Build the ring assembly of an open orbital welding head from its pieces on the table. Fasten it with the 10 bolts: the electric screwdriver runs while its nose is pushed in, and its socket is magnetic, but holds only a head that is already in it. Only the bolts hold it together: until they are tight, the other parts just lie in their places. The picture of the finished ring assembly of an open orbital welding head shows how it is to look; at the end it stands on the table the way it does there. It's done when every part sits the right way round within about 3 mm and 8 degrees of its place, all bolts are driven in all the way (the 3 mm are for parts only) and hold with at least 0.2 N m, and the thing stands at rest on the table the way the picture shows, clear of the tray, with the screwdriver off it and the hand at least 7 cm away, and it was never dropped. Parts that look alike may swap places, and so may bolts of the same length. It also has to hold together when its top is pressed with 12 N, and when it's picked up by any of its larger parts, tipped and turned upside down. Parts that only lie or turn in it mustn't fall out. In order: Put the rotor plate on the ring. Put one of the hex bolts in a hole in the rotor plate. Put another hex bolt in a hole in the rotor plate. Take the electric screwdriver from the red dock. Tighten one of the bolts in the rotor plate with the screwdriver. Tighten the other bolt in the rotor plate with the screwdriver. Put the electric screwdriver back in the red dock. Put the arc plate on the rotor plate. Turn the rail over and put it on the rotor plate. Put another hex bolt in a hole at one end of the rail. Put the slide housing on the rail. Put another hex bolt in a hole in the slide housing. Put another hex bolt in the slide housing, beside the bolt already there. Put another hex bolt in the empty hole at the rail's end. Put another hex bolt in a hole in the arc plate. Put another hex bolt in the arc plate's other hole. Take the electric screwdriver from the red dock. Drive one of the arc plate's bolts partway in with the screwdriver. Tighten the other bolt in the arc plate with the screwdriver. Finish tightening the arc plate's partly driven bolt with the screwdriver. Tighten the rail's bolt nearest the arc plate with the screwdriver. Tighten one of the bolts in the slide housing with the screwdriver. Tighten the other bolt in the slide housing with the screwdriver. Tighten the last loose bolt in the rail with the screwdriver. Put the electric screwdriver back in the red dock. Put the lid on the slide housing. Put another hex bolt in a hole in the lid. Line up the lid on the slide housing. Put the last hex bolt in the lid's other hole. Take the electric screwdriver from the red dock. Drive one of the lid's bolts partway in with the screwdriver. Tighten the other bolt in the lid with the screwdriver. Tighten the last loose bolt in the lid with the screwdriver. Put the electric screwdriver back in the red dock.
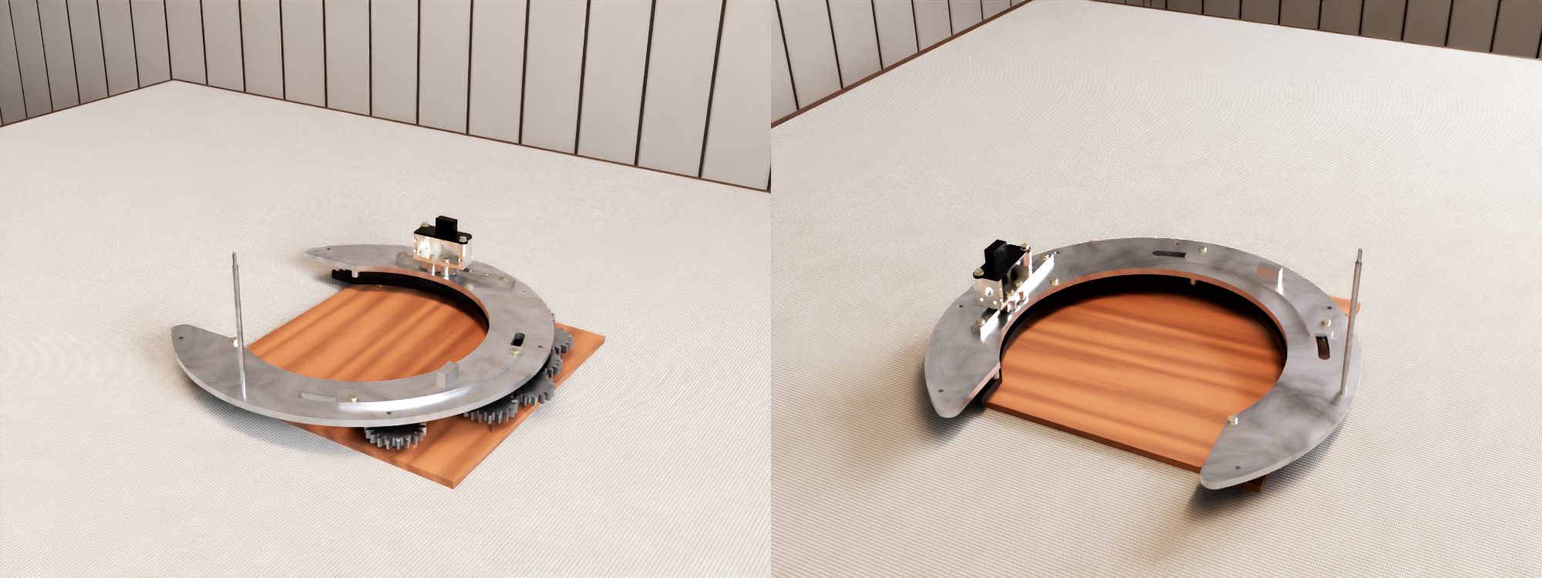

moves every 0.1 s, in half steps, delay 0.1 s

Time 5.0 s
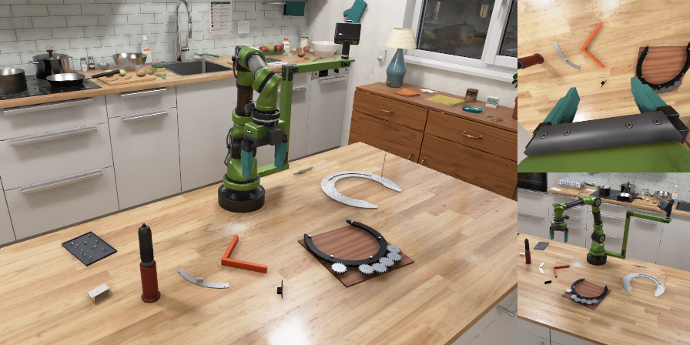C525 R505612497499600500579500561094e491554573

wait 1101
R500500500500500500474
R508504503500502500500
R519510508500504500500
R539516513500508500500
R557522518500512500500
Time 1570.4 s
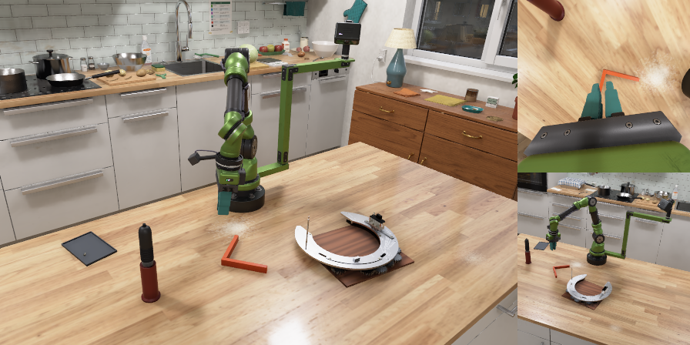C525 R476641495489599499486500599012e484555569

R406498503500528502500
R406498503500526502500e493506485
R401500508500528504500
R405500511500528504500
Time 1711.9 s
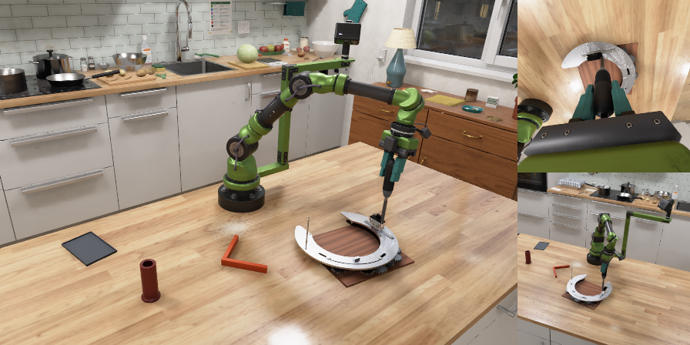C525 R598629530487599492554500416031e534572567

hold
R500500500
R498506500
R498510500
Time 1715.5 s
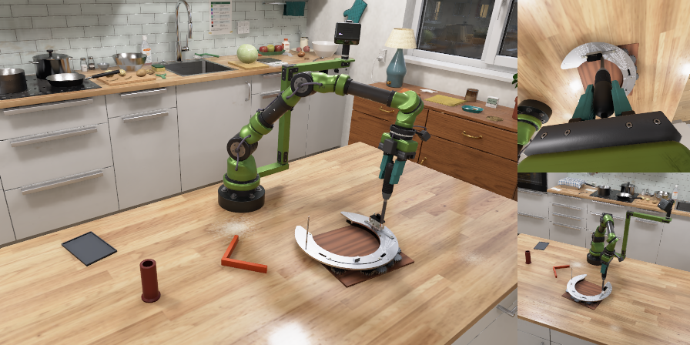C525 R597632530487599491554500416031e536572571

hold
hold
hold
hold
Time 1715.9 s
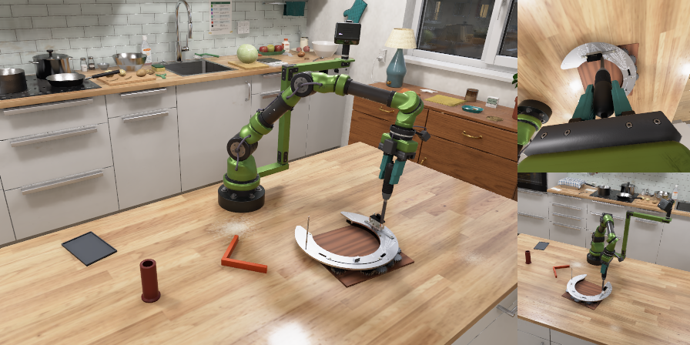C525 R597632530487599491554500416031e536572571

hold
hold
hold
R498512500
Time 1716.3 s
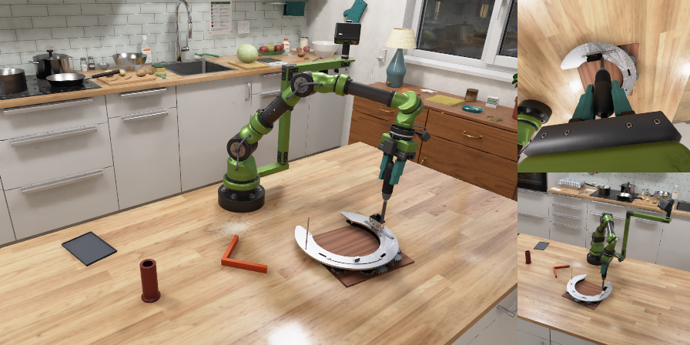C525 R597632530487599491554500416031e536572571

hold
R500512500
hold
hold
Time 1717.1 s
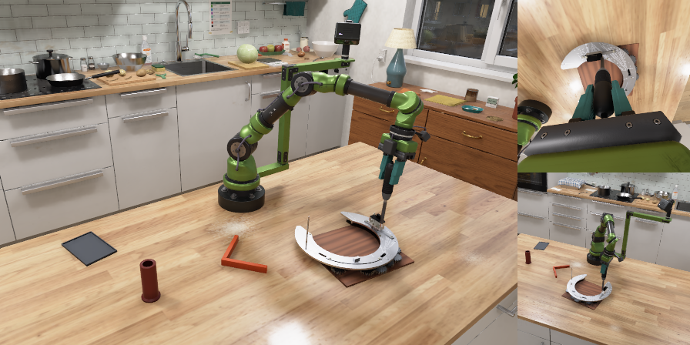C525 R597632530487599492554500416031e536572572

hold
hold
hold
hold
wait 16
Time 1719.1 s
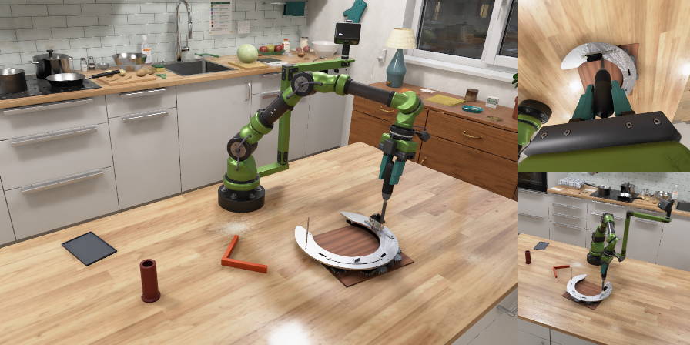C525 R597632530487599491554500416031e536572572

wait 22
R500510500
R500506498
R500498498
R500488498
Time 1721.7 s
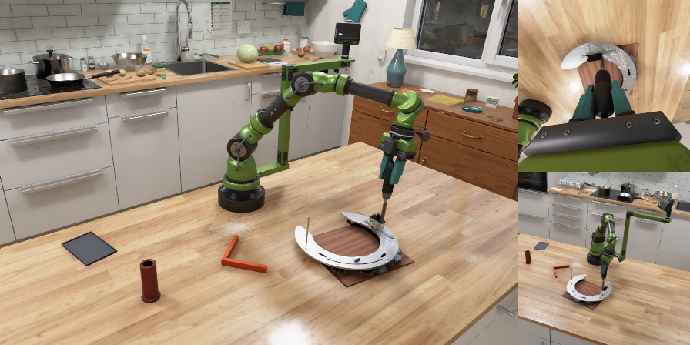C525 R597631530487599492554500416031e536572572

R500478500
R500458500
R500450504
R495452518
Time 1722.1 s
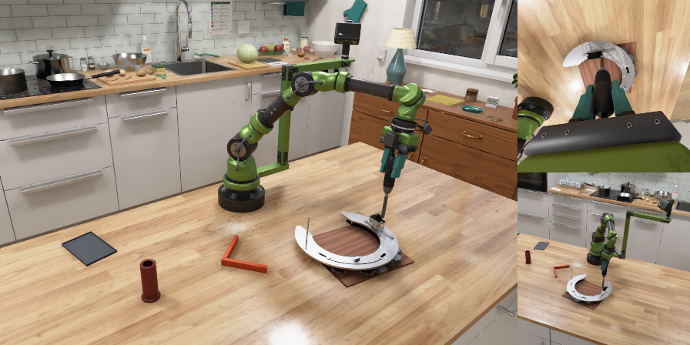C525 R597625530487599491554500416031e536572572

R489460533
R484480545
R484502547
R489520533
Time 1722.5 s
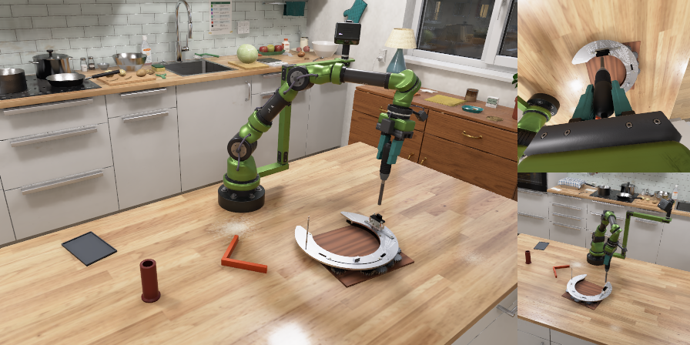C525 R595619538487599491554500416031e533568576

R495530518
R498530506
R500524502502500498500
R502516500
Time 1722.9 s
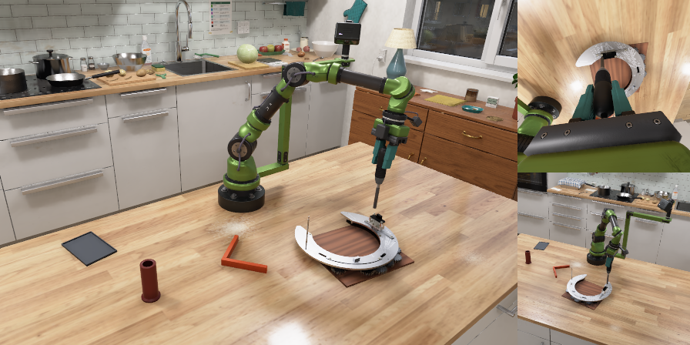C525 R594625541487599492554500416031e530566578

R500508500
R500504500
hold
R500498500
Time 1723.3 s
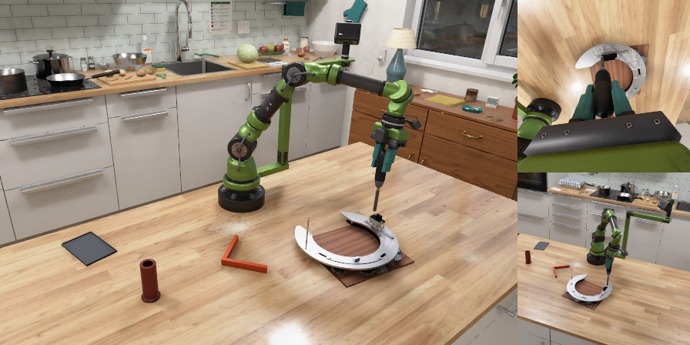C525 R594627541488599492554500416031e530566578

hold
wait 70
R500504500
R502506500
R502506500
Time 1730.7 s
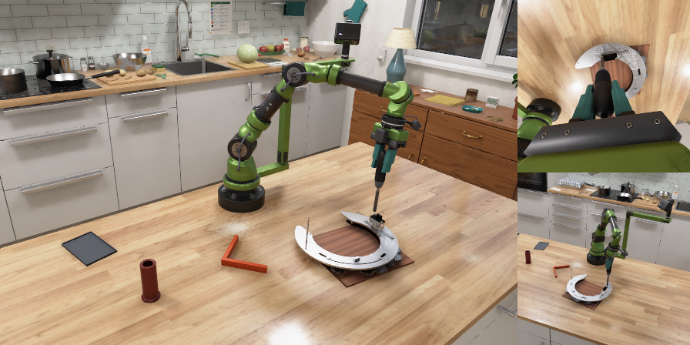C525 R594628541488599492554500416031e530566578

R500506500
R500508500
R500510500
R500512500
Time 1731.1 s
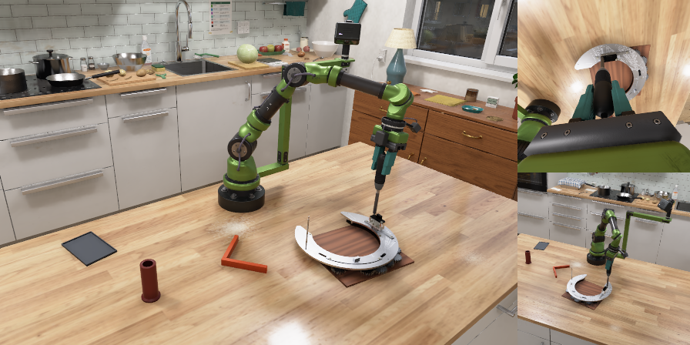C525 R594629541488599492554500416031e530566578

R500512500
R500510500
hold
R500508500
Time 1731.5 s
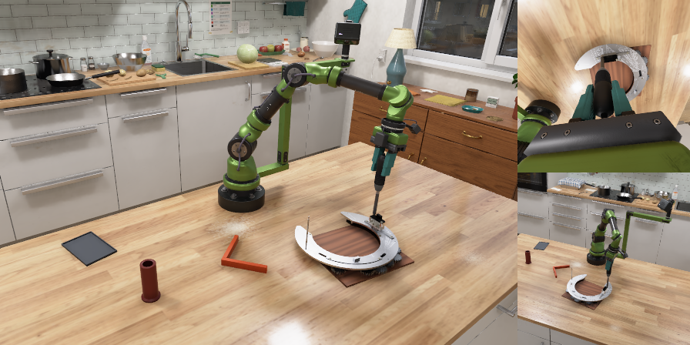C525 R594630541488599492554500416031e531566578

R500510500
R500510500
R500510500
R500512500
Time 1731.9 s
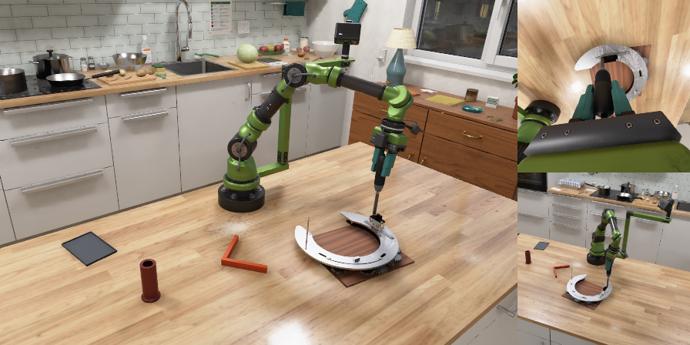C525 R594631541487599492554500416031e531566578

hold
hold
R500512500
hold
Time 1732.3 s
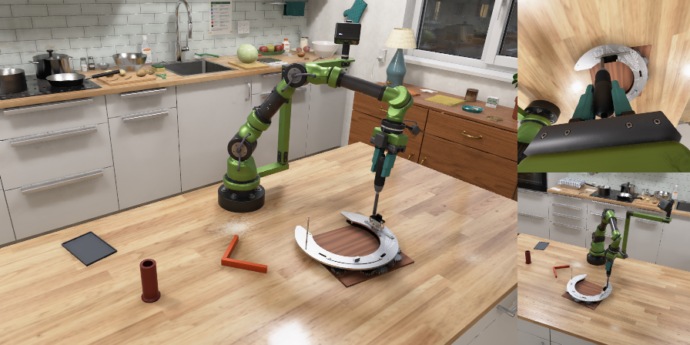C525 R594631541487599492554500416031e531566578

hold
hold
hold
hold
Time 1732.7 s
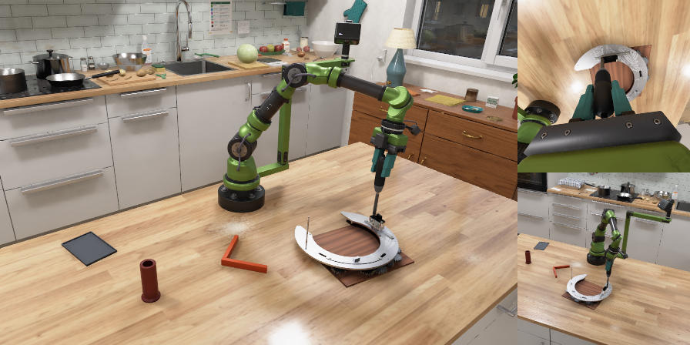C525 R594631541487599492554500416031e531566578

R500512500
hold
hold
hold
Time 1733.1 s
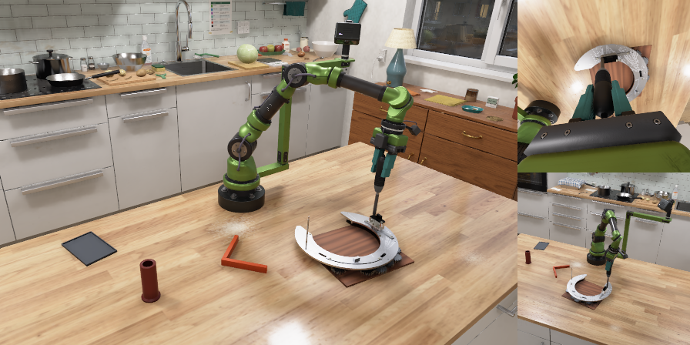C525 R594631541487599492554500416031e531566578

hold
hold
hold
hold
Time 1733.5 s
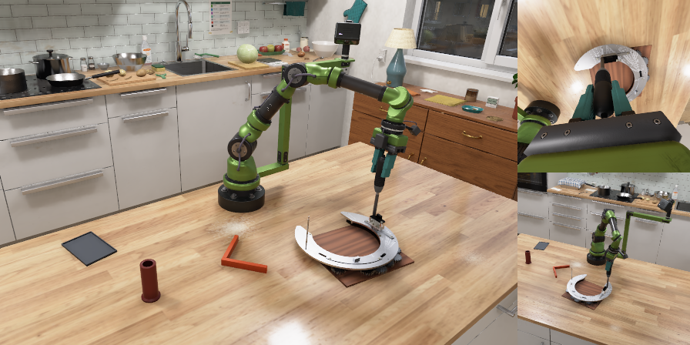C525 R594632541487599492554500416031e531566578

hold
hold
hold
R500510500
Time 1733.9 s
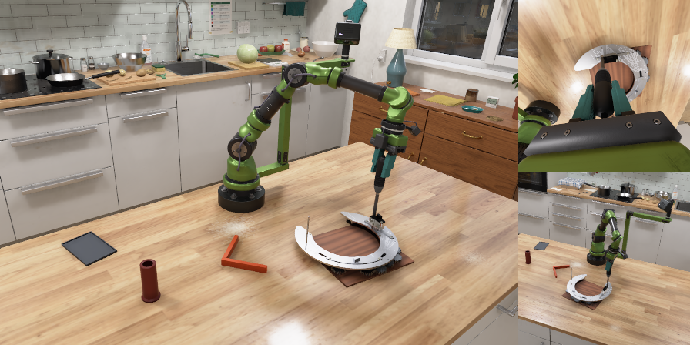C525 R594632541487599492554500416031e531566578

R500512500
hold
R500510500
hold
